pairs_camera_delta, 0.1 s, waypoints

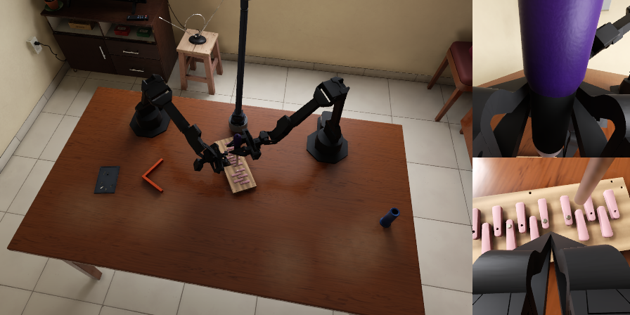R -36 34 1592, 58 36 73, 22 79 -56, 0. L -26 -36 1435, -95 26 -17, -31 -79 53, 29. Camera 1395, -1 -55 -83

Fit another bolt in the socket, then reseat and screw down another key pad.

R: position x=-62 y=+34 z=-36 rotation rx=-8.5 ry=-4.7 rz=-3.1 grip=+2 | L: position x=+0 y=+0 z=+0 rotation rx=+0.3 ry=+0.5 rz=+0.3 grip=-10
